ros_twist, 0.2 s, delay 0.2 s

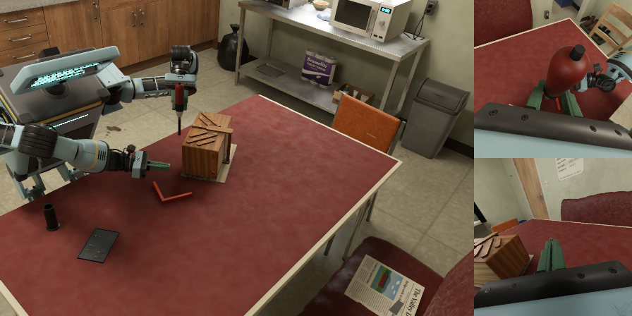R 512 193 210, 68 73 -11, 73 -68 0, 2. L 449 310 402, 52 -49 -70, -68 -73 0, 33. Base. Camera 1482 -586 1174, -51 63 -59, 73 68 8

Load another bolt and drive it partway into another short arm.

right_twist: {linear: {x: 0.000, y: 0.000, z: 0.000}, angular: {x: 0.00, y: 0.00, z: 0.00}}
right_gripper: {position: 0.000}
left_twist: {linear: {x: 0.111, y: -0.173, z: -0.032}, angular: {x: 0.00, y: 0.00, z: 0.00}}
left_gripper: {position: 0.023}
cmd_vel: {linear: {x: 0.000, y: 0.000}, angular: {z: 0.00}}
